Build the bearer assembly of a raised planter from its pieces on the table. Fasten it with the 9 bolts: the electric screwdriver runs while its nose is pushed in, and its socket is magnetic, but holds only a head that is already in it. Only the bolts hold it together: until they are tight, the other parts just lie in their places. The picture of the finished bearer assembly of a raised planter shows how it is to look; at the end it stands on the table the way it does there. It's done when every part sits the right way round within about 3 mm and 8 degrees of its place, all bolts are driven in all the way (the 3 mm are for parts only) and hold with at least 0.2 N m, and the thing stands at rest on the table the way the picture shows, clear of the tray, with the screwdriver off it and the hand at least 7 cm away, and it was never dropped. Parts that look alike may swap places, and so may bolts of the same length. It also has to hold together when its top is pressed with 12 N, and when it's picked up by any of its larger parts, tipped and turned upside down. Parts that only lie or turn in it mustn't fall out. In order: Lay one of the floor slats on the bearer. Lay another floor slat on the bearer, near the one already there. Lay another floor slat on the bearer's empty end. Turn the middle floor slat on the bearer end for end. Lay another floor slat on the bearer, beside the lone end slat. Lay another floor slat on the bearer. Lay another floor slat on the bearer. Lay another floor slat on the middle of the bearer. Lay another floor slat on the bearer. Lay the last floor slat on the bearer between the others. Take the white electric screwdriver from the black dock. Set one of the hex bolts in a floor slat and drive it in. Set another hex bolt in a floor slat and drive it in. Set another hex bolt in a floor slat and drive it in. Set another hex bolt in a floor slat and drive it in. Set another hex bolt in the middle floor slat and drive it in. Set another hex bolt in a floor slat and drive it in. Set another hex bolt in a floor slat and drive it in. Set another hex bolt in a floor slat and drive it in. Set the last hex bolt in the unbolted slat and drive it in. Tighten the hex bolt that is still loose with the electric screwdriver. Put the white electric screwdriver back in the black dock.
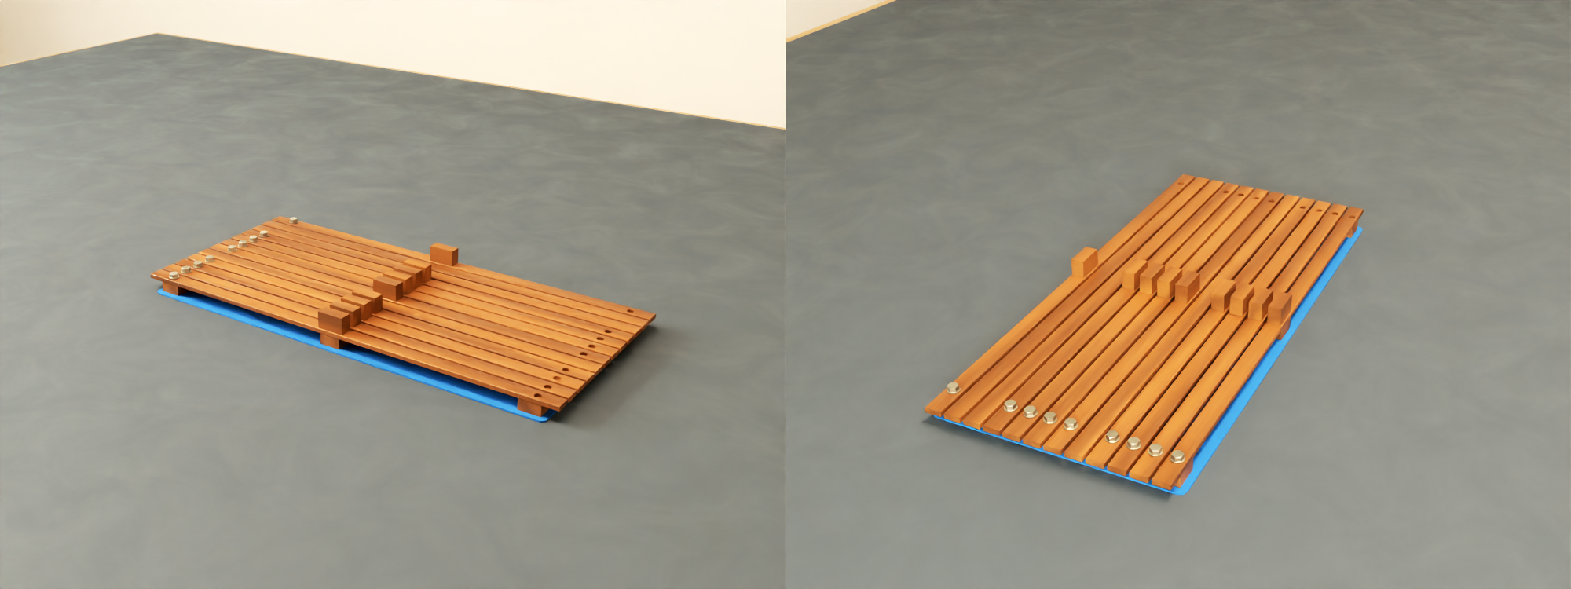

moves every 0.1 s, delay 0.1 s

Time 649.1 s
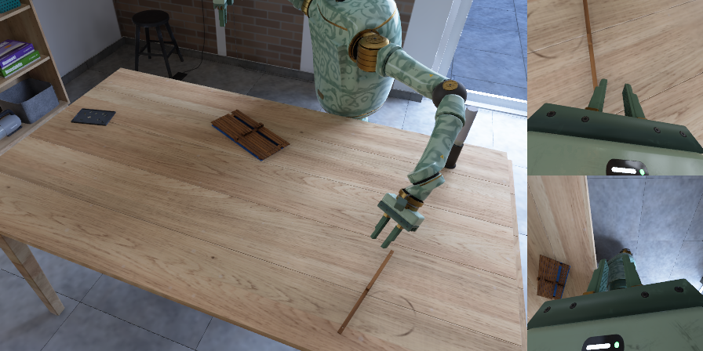C542 R456671674499600500514500599027e493638733 L581721423455582464438500578029e634653505

L511501485499482500500
L509505487500485500500e488485494
L506510492500491500500
L503514497
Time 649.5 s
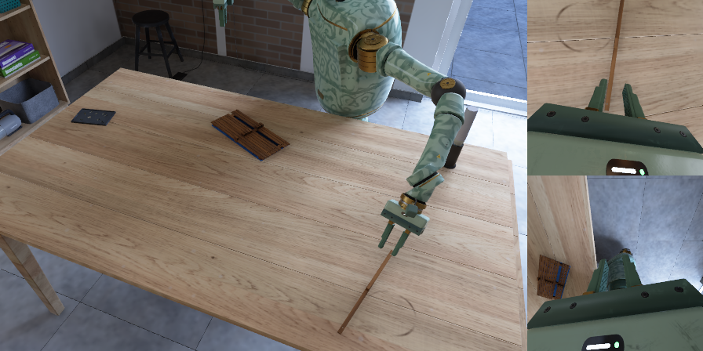C542 R456671674499600500514500599027e493637733 L586723417465582455421500561029e630649503

L501509499499499500500
hold
hold
L501499500
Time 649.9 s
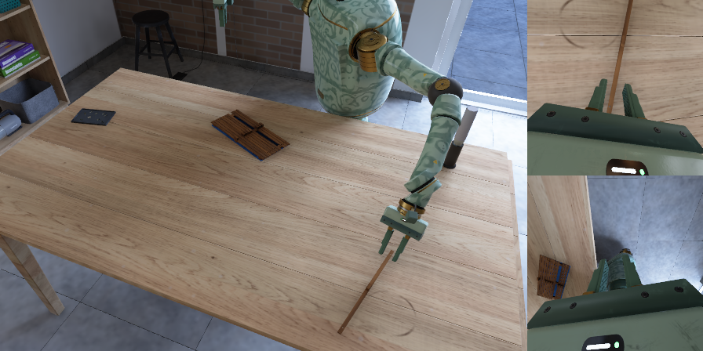C542 R456671674499600500514500599027e493637733 L586726417466582453420501560029e629649502

hold
hold
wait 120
L502500502501503500500
L506500504502509499500
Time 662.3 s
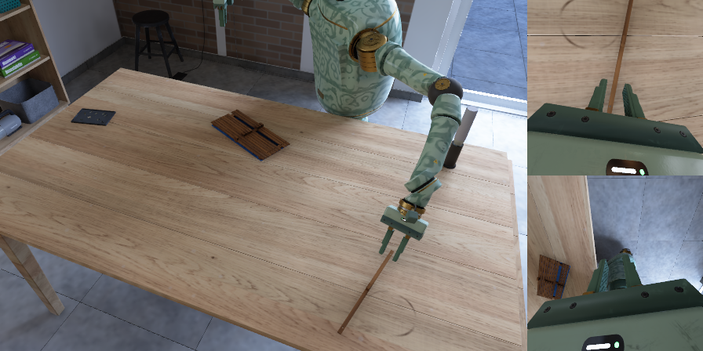C542 R456671674499600500514500599027e493637733 L586726417465582455421500561029e629650502

L509500506502514498500
L511500507502517498500
L511500507502518497500
L511500507503518496500
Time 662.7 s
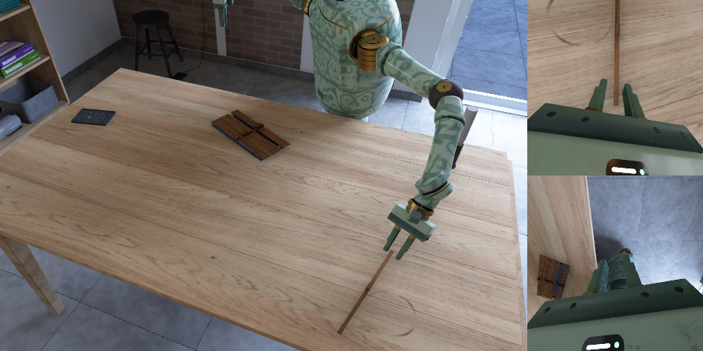C542 R456671674499600500514500599027e493637733 L590726420459585466437501578029e631653503

L511500507504517495500
L511501507504517494500
L511501507503517493500
L512501507503516492500
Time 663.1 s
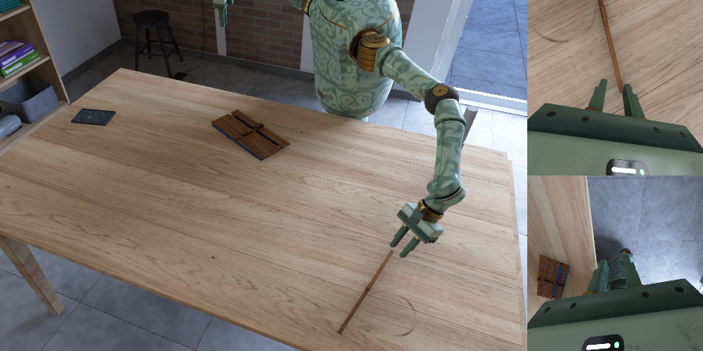C542 R456671674499600500514500599027e493637733 L595727423459589481459501591029e627655501

L513501507503515491500
L512501507503515491500
L512501506502515490500
L512500505502515489500
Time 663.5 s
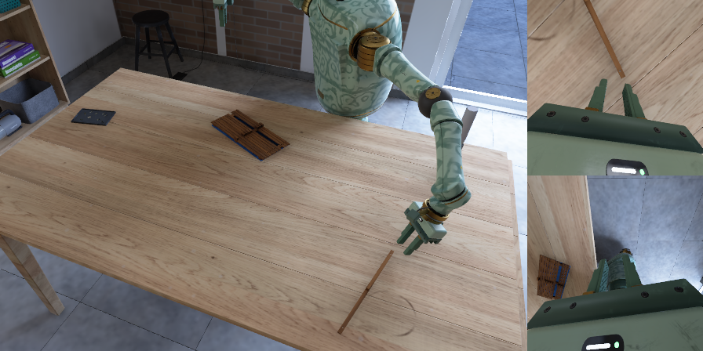C542 R456671674499600500514500599027e493637733 L600727426469595493481501598029e622655499

L513500505501515489500
L512500505500515489500
L513501505500514488500
L513500504500513488500
